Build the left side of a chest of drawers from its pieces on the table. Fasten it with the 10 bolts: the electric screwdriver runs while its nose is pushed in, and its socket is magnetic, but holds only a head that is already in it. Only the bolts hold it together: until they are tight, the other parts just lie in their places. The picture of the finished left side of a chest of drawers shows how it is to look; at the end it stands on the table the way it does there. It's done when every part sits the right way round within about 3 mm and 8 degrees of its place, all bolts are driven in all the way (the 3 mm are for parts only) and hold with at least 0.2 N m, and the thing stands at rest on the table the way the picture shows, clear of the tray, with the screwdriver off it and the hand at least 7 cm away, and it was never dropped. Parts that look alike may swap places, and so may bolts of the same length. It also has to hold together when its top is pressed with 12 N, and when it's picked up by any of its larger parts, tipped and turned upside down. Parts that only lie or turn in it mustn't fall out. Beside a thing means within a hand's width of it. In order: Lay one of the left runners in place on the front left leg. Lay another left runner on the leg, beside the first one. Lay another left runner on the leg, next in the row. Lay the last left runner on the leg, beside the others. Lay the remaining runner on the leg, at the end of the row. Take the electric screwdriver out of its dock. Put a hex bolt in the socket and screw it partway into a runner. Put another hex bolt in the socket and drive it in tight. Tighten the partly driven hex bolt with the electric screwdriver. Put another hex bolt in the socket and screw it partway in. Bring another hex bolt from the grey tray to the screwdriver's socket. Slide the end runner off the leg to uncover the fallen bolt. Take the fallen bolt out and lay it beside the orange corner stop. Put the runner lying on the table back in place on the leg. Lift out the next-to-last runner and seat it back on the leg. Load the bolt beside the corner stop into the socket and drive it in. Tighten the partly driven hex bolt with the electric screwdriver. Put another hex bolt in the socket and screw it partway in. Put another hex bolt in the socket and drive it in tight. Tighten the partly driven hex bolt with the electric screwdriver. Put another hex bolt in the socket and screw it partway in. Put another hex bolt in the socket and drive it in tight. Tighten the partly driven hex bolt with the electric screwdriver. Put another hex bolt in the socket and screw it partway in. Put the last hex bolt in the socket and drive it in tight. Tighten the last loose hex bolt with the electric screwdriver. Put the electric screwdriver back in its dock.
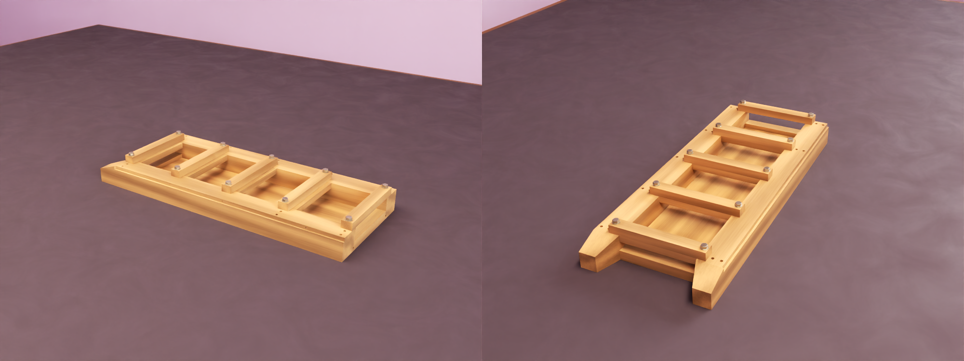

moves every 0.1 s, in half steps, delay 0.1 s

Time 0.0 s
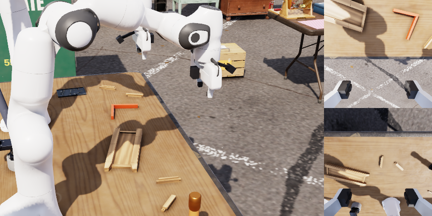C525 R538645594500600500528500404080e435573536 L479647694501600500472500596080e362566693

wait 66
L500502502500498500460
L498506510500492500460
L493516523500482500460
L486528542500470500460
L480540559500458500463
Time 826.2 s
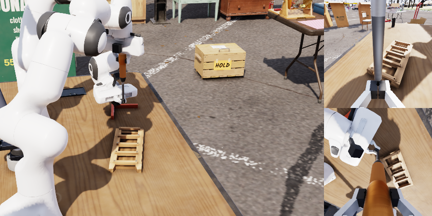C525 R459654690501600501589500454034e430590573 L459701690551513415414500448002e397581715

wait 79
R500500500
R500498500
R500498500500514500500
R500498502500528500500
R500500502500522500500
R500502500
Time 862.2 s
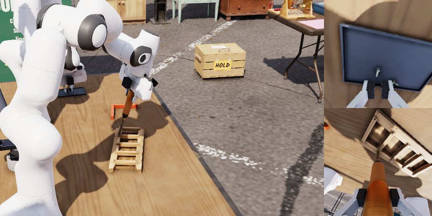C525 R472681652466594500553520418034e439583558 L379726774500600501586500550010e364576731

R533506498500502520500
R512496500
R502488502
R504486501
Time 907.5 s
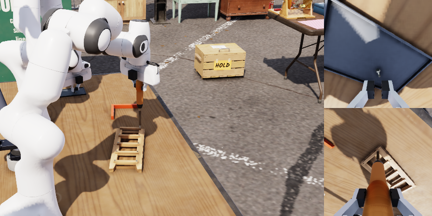C525 R478676669501600502574501433034e435585563 L387727777500600500568500574010e362577735

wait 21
R500500500 L500502500500494500500
R500502502 L502506502500484500500
R500504502 L502506502500478500500
R500504502 L502502502500476500500
R500506500 L502502502500482500500
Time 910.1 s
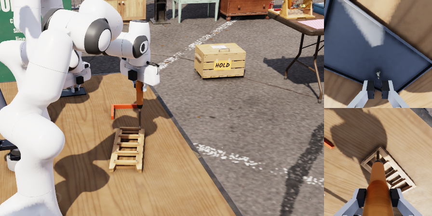C525 R478676669501600502574501433034e435585564 L387727777500600500558500581010e363578735

R500510500 L502504500500492500500
R500514500 L500506500
R500516500 L500508500
L500508500
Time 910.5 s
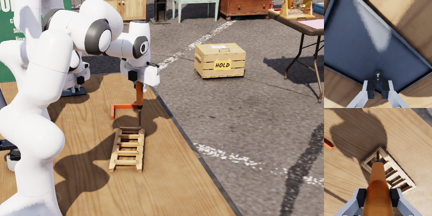C525 R478677669501600501574500433034e436586564 L387728777500600500553500585010e364579737

L500508500
R498510498 L500506500
hold
L500502500
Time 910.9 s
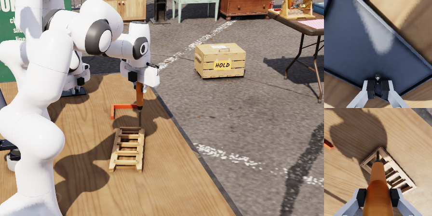C525 R478678669501600501574500433034e436586564 L387730777500600500553500585010e365580738

L500502500
L500504500
hold
R500510500
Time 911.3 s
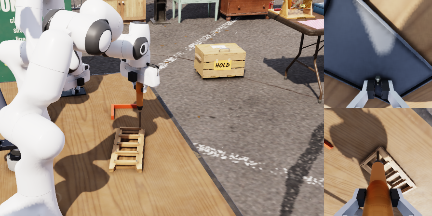C525 R478678669501600501574500433034e436586564 L387730777500600500553500585010e365580738

L500502500
L500502500
hold
hold
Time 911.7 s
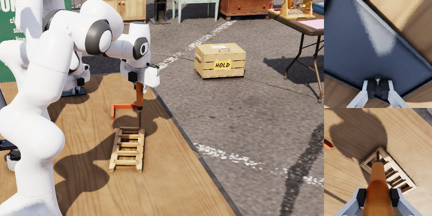C525 R478678669501600501574500433034e436586564 L387730777500600500553500585010e366580738

R498510498
hold
hold
hold
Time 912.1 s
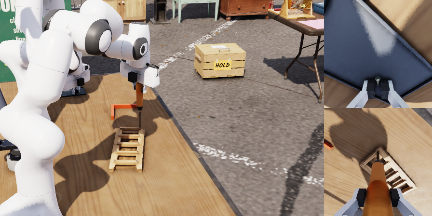C525 R478678669501600502574500433034e436586564 L387730777500600500553500585010e366580738

R500510500
R500506500
R500500500
R500498498
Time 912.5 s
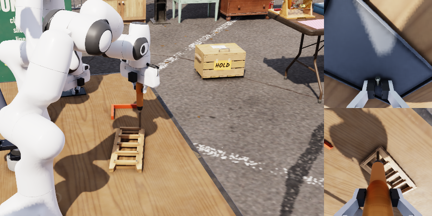C525 R478678669501600501574500433034e436586564 L387730777500600500553500585010e366580738

hold
hold
hold
hold
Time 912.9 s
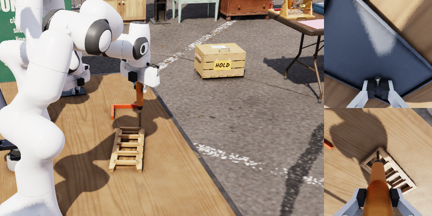C525 R478678669501600502574501433034e436585564 L387730777500600500553500585010e366580738

Le495502505
hold
hold
R500502500
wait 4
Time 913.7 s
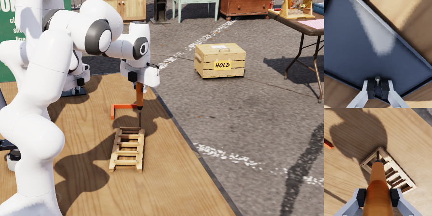C525 R478678669501600502574501433034e436585564 L387730777500600500554500584010e365580739

hold
hold
L500500500
L500498500
